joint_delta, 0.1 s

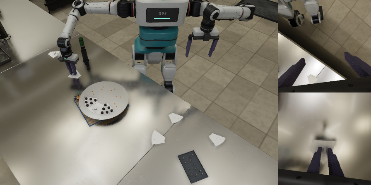R joints 104 107 -120 93 -95 74 6, 254 -621 18, 0 0 -100, -31 -95 0, 20. L joints 110 48 -86 111 -70 102 -114, 394 198 280, 0 0 -100, 0 100 0, 128. Torso joints 327. Base. Camera 1323 -208 1025, -65 4 -76, 5 100 1

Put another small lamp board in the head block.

R500501500500500500500480 B500500500
